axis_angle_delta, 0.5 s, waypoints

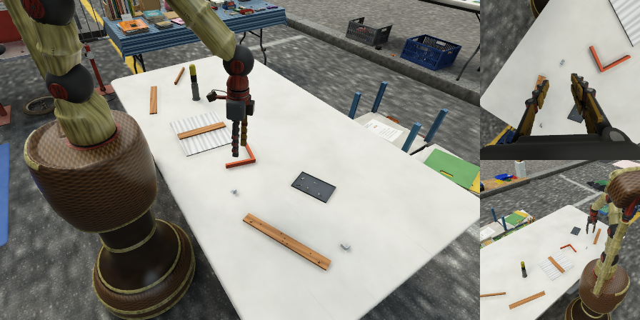R 424 -333 242, -3 -2 -100, 69 73 -4, 51. Base. Camera 72 -932 814, 38 63 -68, 85 -52 -1

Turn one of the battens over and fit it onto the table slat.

position: -3.2 -10.8 -7.6; rotation: -0.07 0.05 -1.00 23.3
base: 0.0 0.0 0.0
